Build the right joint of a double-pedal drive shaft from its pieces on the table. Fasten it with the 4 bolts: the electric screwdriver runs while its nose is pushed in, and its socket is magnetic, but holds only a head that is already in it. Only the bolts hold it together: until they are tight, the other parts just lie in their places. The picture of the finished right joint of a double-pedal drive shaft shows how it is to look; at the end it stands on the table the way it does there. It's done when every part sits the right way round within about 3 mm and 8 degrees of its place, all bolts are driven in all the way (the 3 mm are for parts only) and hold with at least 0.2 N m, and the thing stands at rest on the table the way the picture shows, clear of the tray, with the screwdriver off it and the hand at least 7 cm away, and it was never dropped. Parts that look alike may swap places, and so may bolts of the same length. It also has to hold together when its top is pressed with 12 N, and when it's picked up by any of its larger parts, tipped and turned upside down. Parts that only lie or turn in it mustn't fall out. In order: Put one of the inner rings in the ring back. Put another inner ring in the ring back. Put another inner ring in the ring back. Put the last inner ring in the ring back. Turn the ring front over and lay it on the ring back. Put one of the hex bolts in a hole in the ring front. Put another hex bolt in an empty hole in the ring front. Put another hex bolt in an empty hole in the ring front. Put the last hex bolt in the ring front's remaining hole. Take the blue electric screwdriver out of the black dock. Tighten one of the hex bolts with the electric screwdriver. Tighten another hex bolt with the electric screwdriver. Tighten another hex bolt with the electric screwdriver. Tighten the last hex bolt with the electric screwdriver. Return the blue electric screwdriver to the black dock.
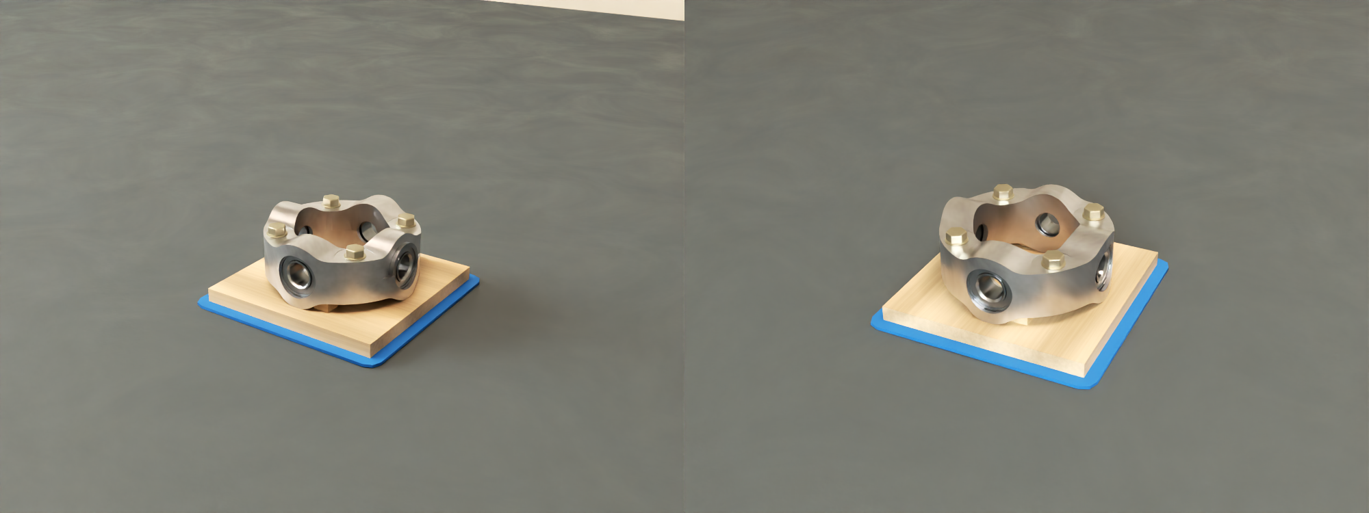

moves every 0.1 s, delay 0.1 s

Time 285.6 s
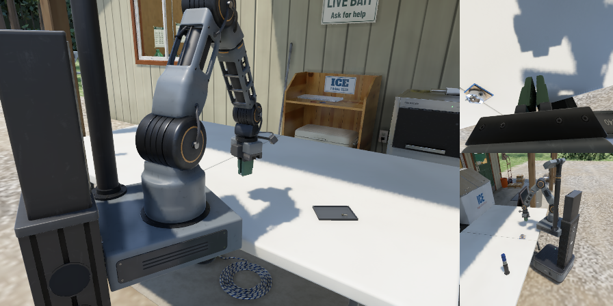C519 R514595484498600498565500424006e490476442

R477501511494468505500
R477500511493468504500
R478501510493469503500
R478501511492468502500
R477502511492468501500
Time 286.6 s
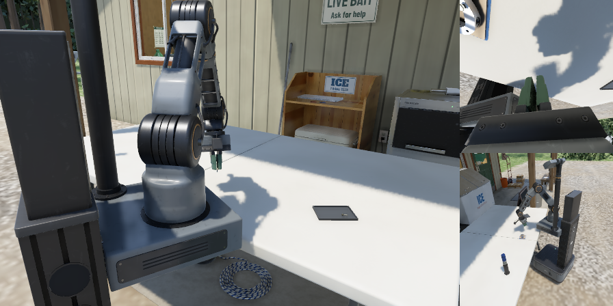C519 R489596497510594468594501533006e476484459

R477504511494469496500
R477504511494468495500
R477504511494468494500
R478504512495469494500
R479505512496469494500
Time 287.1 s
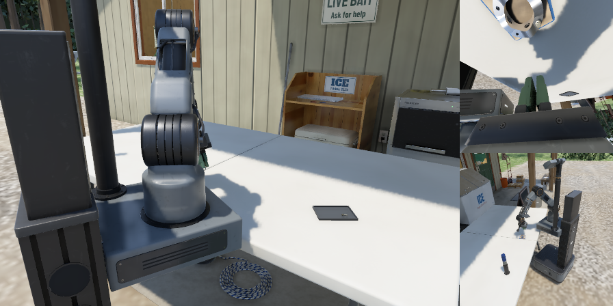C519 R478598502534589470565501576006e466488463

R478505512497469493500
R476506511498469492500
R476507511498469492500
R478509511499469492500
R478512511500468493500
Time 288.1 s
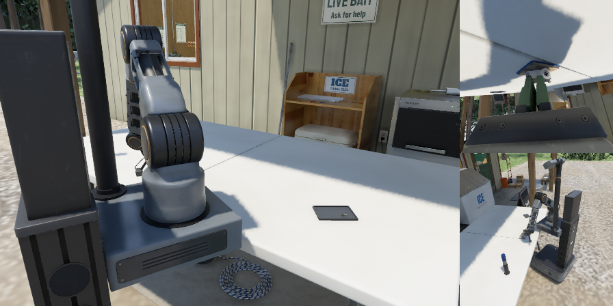C519 R457608513564575518471501596006e444497465

hold
R500500500500500500500
R500500500
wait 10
R500501500
R500502500
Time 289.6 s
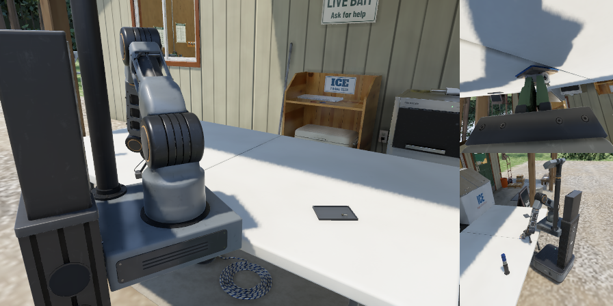C519 R457609513563575519470501595006e443498466

R500502500
R500502500
R500502500
R500502500
R500502500
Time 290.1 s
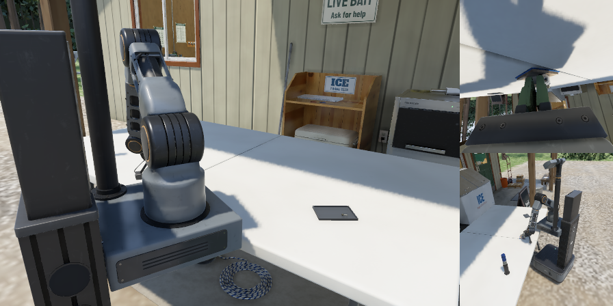C519 R457610513563575519470501595006e443499466

hold
R500502500
hold
R500502499
hold
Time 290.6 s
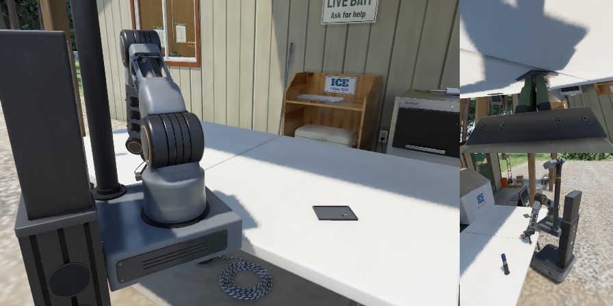C519 R457611513563575519470501595006e442499467

R500502500
R500502500
R500502500
hold
hold
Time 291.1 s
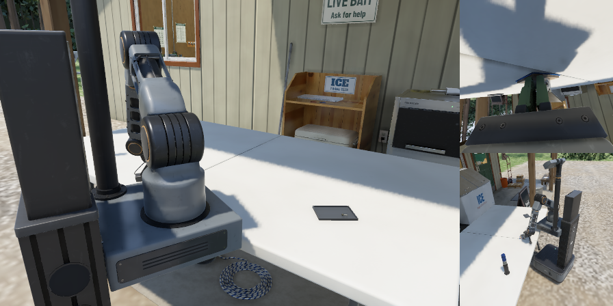C519 R457612513563575519470501595006e442500467

hold
hold
R500500500500500500514
R500500500500500500506
hold
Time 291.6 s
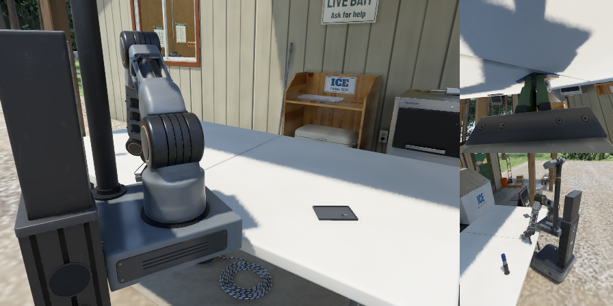C519 R457612513563575519470501595006e442500467

hold
hold
hold
hold
hold
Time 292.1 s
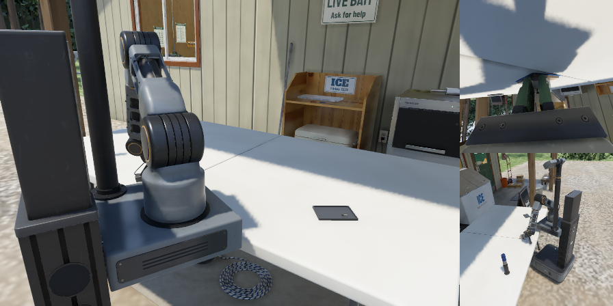C519 R457612513563575519470501595012e442500467

hold
hold
hold
hold
hold
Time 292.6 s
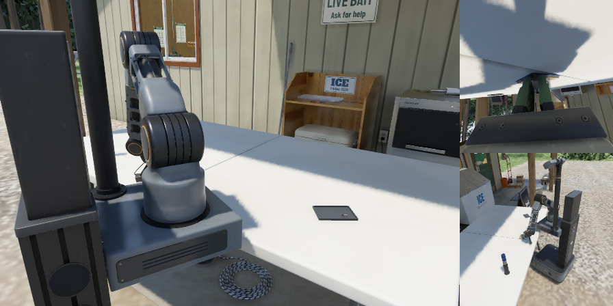C519 R457612513563575519470501595012e442500467

hold
hold
hold
hold
hold
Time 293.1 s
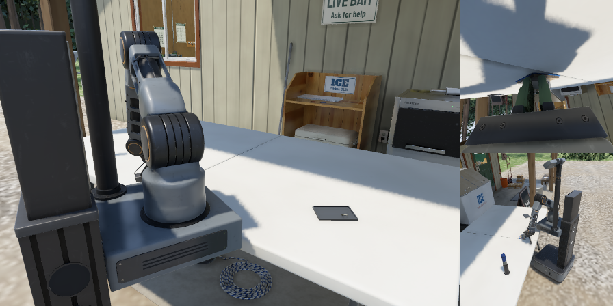C519 R457612513563575519470501595012e442500467

hold
hold
hold
hold
hold
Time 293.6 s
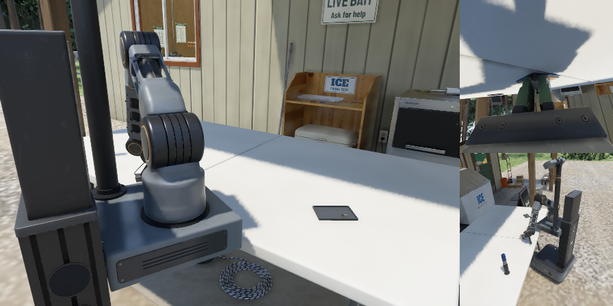C519 R457612513563575519470501595012e442500467

hold
hold
hold
hold
hold
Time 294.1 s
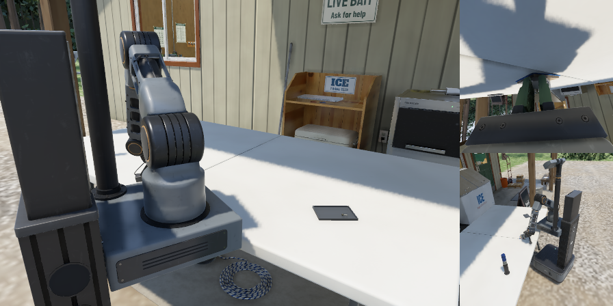C519 R457612513563575519470501595012e442500467

hold
hold
hold
hold
hold
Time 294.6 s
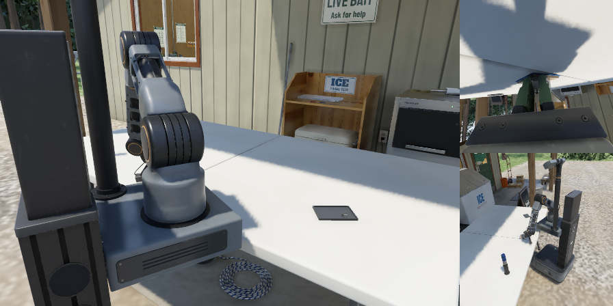C519 R457612513563575519470501595012e442500467

hold
hold
hold
hold
hold
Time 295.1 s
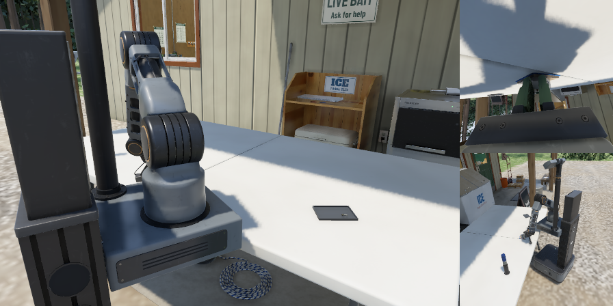C519 R457612513563575519470501595012e442500467

hold
hold
hold
hold
hold
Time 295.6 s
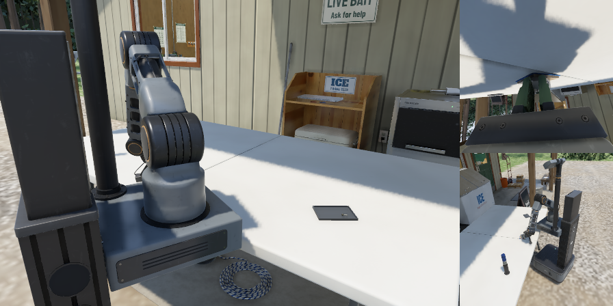C519 R457612513563575519470501595012e442500467

hold
hold
R500498500
R499497500500500500513
R499490499
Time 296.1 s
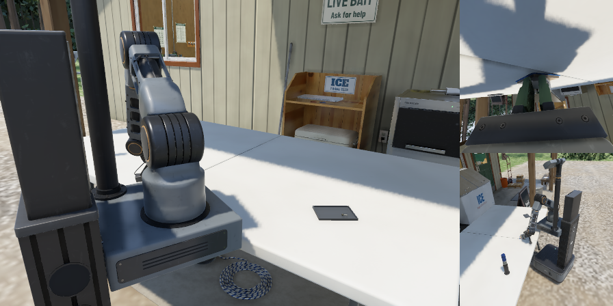C519 R457612513563575519470501595012e442500467

R498480498
R501467497
R505456496
R510451495
R514449493500501499500
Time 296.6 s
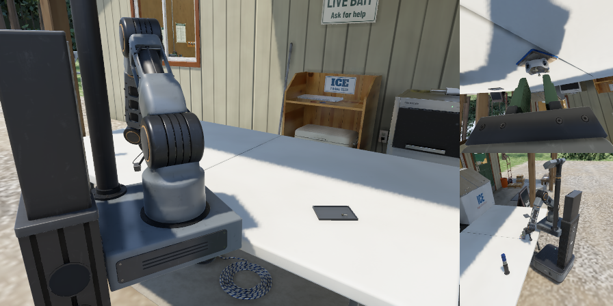C519 R457599512563575519470501595025e446491460

R520453490500501498500
R526456488500501498500
R532458486500502498500
R535462484501502498500
R537466483501502498500
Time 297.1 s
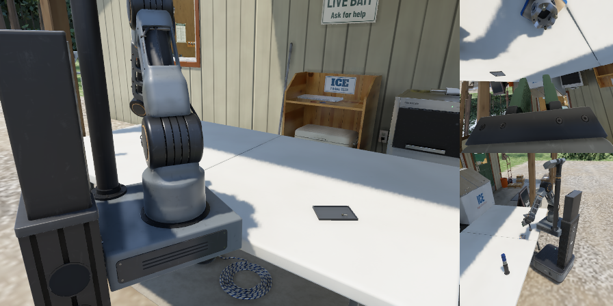C519 R470573506565574518472501596025e459473440

R540468482500502497500
R543472482500502497500
R544476482500503497500
R546480481501503497500
R546484480501502497500
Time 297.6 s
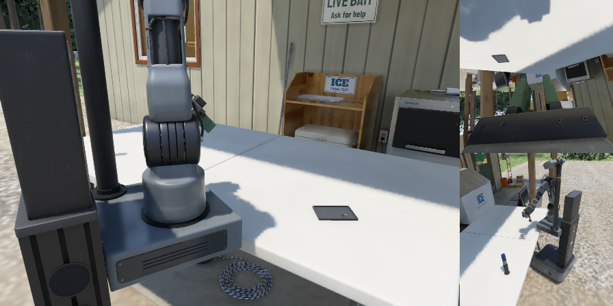C519 R492558496569571516476501597025e469468422

R548487479500502497500
R548489478500503497500
R549493478501503497500
R549496478501502497500
R549499479500502497500
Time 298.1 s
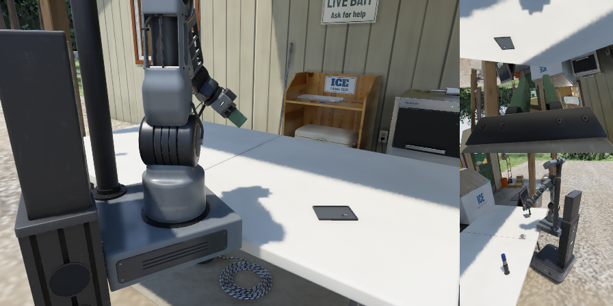C519 R514553486572568514479501598025e471466412

R549501479500502497500
R550505479500503497500
R550507480501503497500
R550511480501502497500
R547513479500502497500
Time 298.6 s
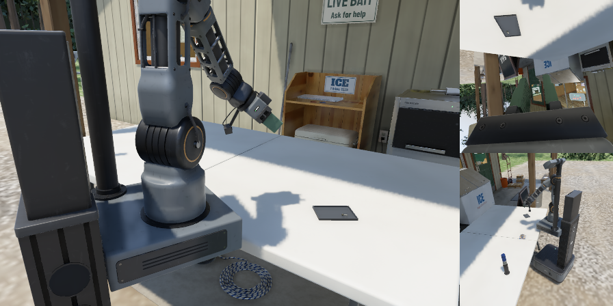C519 R542554474576564512484501599025e473467413

R547517478500502497500
R547519479501503497500
R544523480501502497500
R541526482500502498500
R539531484500502498500
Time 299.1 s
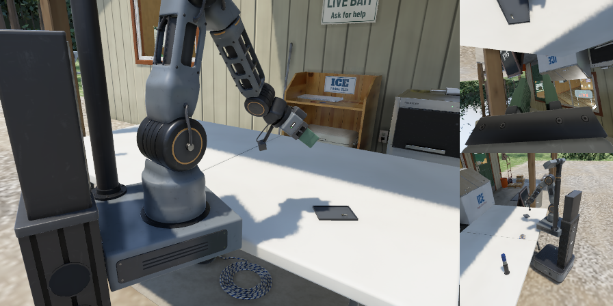C519 R566564463579560509487501599025e487469423

R537535485501502498500
R533540486501502498500
R528543487
R523547489500501498500
R519551491
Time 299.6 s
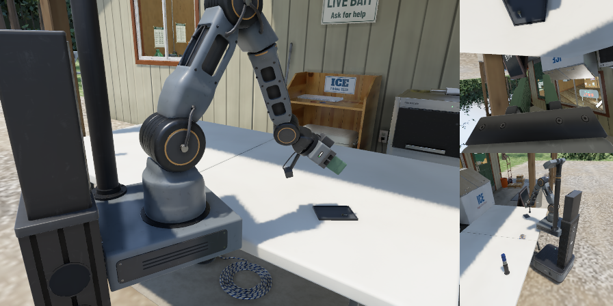C519 R583583455581558507490501600025e510481432

R513549495
R508544497500501500500
R504533499
R502521499
R501512500
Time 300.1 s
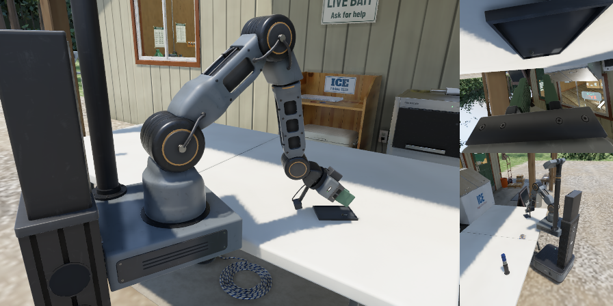C519 R588603453582557506491501600025e524494437

R501506500
hold
R500501500
hold
hold
hold
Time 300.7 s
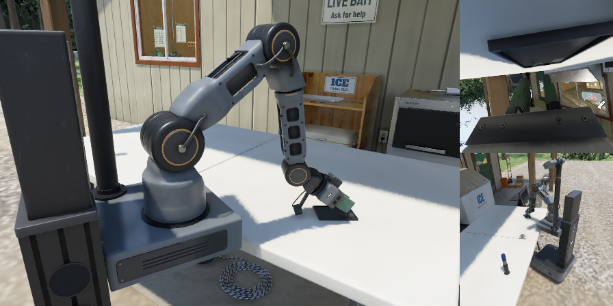C519 R589606453582557506491501600025e526497438

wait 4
R500500500500500500487
R500501500500499500500
R500503500
R501505500
R501507500
R501507500
R500507500
